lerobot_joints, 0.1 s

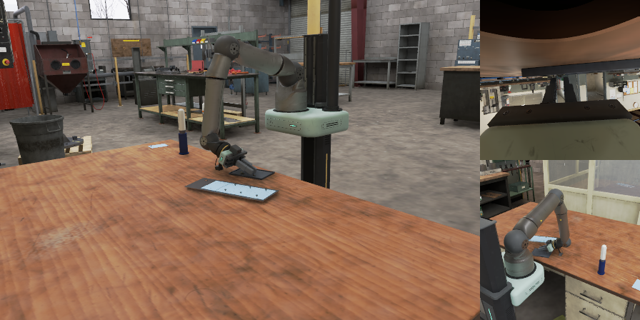R joints -3 66 -3 105 74 71 8, 444 203 785, -24 88 -41, -96 -27 0, 13. Torso joints 556. Base. Camera 1337 1317 1209, -58 -77 -26, -79 61 -3
{"j1.pos": -3.4, "j2.pos": 66.2, "j3.pos": -3.0, "j4.pos": 104.7, "j5.pos": 74.2, "j6.pos": 70.6, "j7.pos": 8.3, "grip.pos": 12, "t1.pos": 555.6, "forward.pos": 0.0, "left.pos": 0.0, "turn_left.pos": 0.0}

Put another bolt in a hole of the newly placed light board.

{"j1.pos": -3.6, "j2.pos": 66.9, "j3.pos": -3.2, "j4.pos": 103.6, "j5.pos": 73.5, "j6.pos": 70.7, "j7.pos": 8.7, "grip.pos": 12, "t1.pos": 555.6, "forward.pos": 0.0, "left.pos": 0.0, "turn_left.pos": 0.0}
